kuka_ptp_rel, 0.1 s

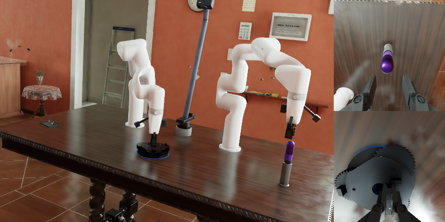R joints 11 22 35 123 -20 40 117, 409 17 63, 0 0 -100, -85 -52 -1, 8. L joints 11 2 -60 112 2 67 -138, 384 682 252, 0 -1 -100, 100 3 0, 52. Camera 1949 877 649, -86 -45 -23, -48 88 9

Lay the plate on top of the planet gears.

R: PTP_REL {A1 0.49, A2 0.54, A3 -0.28, A4 -0.70, A5 -0.38, A6 0.75, A7 0.36}
R: GRIP(22.3)
